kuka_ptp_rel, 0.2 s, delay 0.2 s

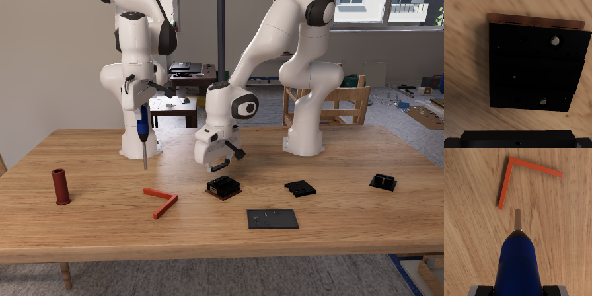R joints 10 -20 4 144 2 56 -68, 470 -260 306, 0 0 -100, 99 -17 0, 35. L joints 16 21 31 136 -23 27 -68, 384 -24 89, 0 -1 -100, 72 -69 0, 77. Camera 1541 -49 631, -92 3 -38, 3 100 0

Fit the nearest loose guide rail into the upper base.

R: GRIP(0.0)
L: PTP_REL {A1 0.86, A2 0.99, A3 -0.99, A4 -0.50, A5 -1.28, A6 -0.45, A7 0.74}
L: GRIP(67.8)
